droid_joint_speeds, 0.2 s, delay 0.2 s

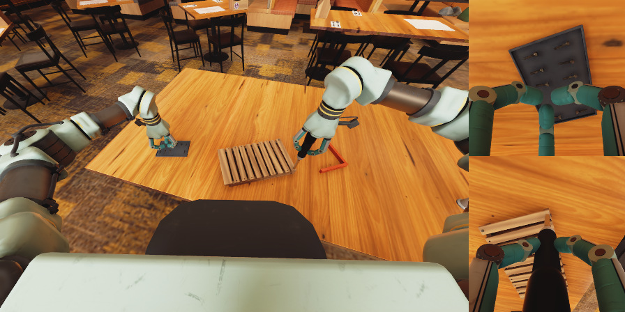R joints 88 51 -84 116 -127 114 57, 445 -241 176, 0 2 -100, -86 50 1, 23, tips 0 -18 146, 16 9 146, -19 11 146. L joints 70 45 -78 82 -136 104 16, 551 321 43, 0 0 -100, 97 22 0, 12, tips 0 14 132, 12 -7 132, -12 -7 133. Torso joints 333. Base. Camera 99 2 598, 58 1 -81, 2 -100 0

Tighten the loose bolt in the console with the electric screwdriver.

[-0.02, 0.01, 0.00, 0.02, -0.01, -0.02, 0.01, 0.95, 0.000, 0.000, 0.000, 0.000, 0.000, 0.000, 0.000, 0.000, 0.000, 0.00, 0.00, 0.00, 0.00, 0.00, 0.00, 0.00, 0.92, 0.000, 0.000, 0.000, 0.000, 0.000, 0.000, 0.000, 0.000, 0.000, 0.000, 0.000, 0.000, 0.00]
